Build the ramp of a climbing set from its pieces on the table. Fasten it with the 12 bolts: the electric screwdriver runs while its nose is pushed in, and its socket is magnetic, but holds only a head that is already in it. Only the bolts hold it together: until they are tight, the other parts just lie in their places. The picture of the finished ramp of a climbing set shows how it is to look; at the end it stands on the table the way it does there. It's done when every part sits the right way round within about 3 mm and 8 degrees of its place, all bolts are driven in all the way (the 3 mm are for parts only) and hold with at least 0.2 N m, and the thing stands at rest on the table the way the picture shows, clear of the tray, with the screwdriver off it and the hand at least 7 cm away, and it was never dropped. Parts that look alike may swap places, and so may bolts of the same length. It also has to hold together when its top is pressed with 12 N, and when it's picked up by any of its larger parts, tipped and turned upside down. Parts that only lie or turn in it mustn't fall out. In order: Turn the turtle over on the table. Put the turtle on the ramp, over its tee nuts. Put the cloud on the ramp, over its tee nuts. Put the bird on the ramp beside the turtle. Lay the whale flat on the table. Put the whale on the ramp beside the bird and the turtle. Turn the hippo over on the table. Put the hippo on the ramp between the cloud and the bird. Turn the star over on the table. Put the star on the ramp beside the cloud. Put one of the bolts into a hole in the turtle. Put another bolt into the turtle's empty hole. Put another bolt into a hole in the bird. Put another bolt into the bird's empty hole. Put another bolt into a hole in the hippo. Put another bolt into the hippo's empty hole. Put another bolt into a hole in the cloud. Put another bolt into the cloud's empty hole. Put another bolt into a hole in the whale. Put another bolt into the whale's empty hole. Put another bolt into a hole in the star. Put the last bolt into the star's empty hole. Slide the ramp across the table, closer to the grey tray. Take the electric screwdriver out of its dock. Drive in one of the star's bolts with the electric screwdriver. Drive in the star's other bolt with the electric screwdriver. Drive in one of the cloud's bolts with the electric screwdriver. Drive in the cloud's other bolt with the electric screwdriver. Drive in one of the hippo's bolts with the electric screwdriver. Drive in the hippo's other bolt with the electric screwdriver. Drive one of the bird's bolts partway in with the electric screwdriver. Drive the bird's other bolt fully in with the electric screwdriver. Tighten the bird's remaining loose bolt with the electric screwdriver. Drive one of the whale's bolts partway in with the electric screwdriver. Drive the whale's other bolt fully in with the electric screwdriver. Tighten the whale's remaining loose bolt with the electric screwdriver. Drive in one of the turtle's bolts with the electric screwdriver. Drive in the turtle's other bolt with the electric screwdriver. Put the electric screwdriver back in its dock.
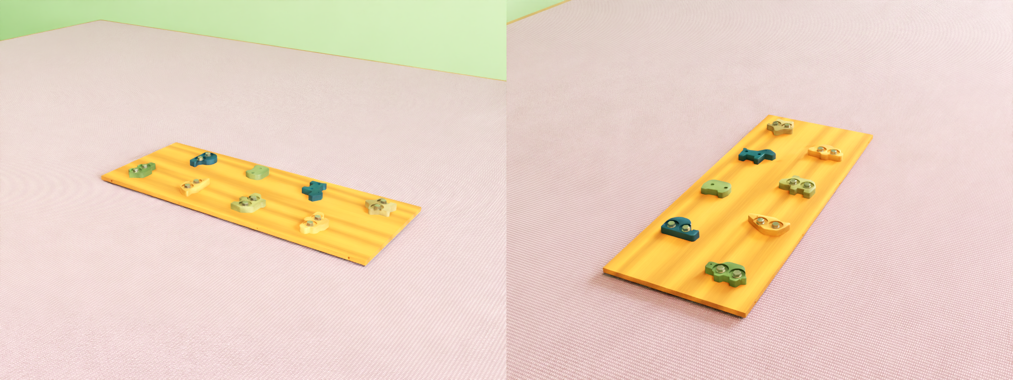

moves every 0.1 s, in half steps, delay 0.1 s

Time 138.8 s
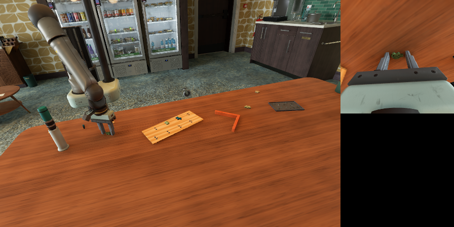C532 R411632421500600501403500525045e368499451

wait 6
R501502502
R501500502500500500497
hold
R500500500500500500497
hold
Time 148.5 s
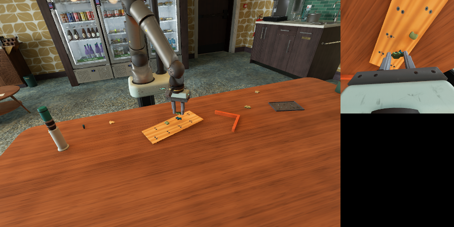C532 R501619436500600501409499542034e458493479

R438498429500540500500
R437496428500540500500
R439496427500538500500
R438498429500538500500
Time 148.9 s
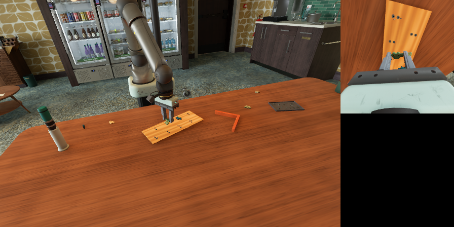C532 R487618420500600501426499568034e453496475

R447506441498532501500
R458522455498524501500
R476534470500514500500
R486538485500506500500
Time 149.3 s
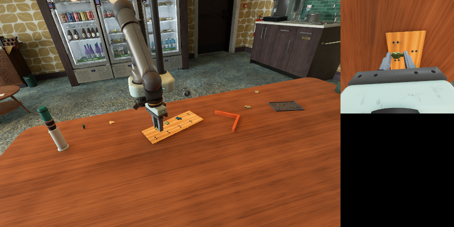C532 R477621408500600501443499582034e449501470

R495526496
R500510500
hold
hold
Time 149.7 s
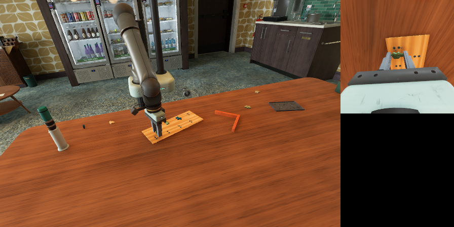C532 R476625407500600501444499583034e449504467

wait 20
R497502499
R491508496
R487514494
R487516494
R489514493
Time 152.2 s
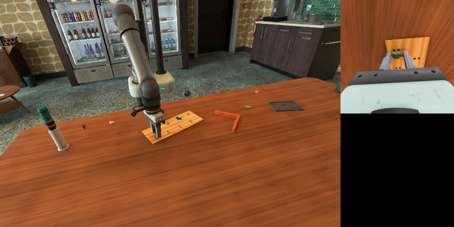C532 R474627406500600501444499583034e448505466

R494512494
R499510498
R500506500
R500504500
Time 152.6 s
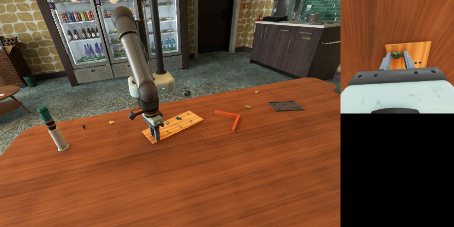C532 R473630405500600501444499583034e448507464

hold
hold
hold
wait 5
R500502500500500500490
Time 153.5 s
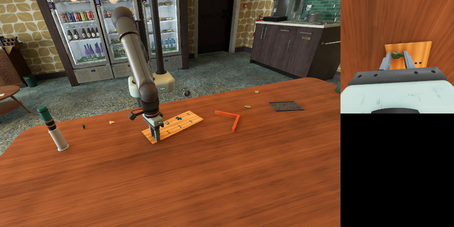C532 R473630405500600501444499583034e448507464

R500500500500500500490
R500498500500500500509
hold
hold
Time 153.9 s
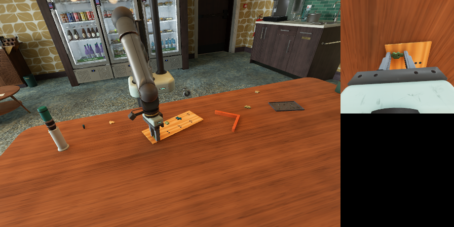C532 R473630405500600501444499583043e448507464

hold
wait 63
R500492500
R500476500
R493460504500504500507
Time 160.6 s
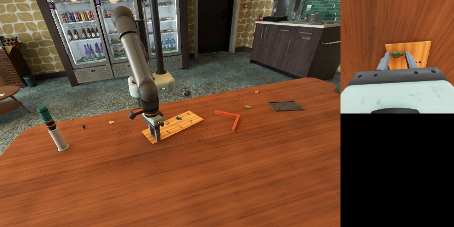C532 R473629405500600501444499583043e448507464

R480450514500512500500
R462454527500520500500
R444472535500530500500
R431490540500538500500
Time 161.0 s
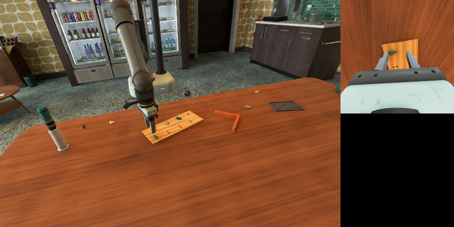C532 R469620408500600500451500587050e445500471

R426498543500540500500
R428498544500540500500
R430500543500542500500
R430500543502542499500
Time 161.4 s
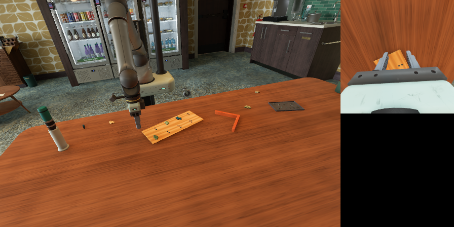C532 R451618419501600500483500599050e440493478

R427500545503542501500
R427500545501544502500
R428500544500544500500
R427500542500546500500
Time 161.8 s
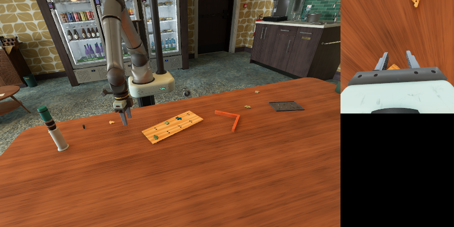C532 R435618429500600500516500599050e436489484

R429502541500546500500
R431500540500546500500
R429500541500546500500
R436500537501540502500
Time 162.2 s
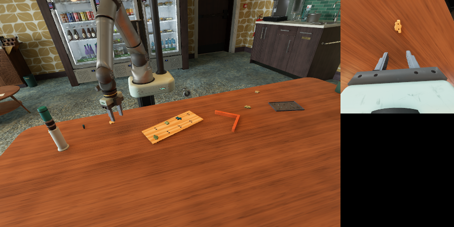C532 R419618438501600500550500587050e431486489

R452500528503530501500
R471500517502520499500
R486500508500510500500
R497500502
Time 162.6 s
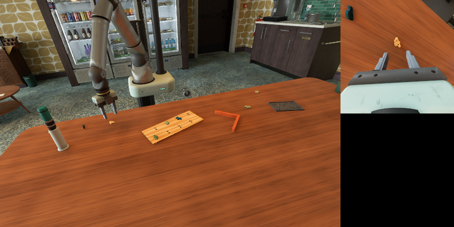C532 R410618443501600500567499574050e428485491

hold
hold
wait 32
R500500500500502500496
R498504501500522500500
